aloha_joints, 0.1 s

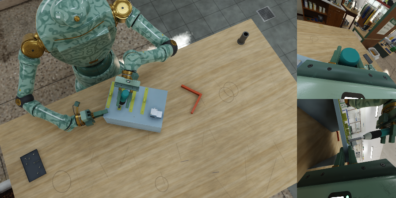R joints 47 40 -42 102 143 -48 25, 531 -50 129, 15 99 1, -1 -1 100, 12. L joints 82 33 -47 123 65 -79 76, 593 41 315, 75 -59 -30, -54 -81 24, 32. Torso joints 188. Base. Camera 943 8 1384, -29 13 -95, 43 90 0
[1.438, 0.581, -0.822, 2.153, 1.134, -1.382, 1.318, 0.29, 0.821, 0.690, -0.738, 1.786, 2.493, -0.841, 0.442, 0.11, 0.188, 0.000, 0.000, 0.000]

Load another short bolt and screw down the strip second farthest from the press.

[1.422, 0.588, -0.816, 2.182, 1.097, -1.380, 1.335, 0.00, 0.819, 0.694, -0.742, 1.781, 2.490, -0.844, 0.444, 0.00, 0.188, 0.000, 0.000, 0.000]
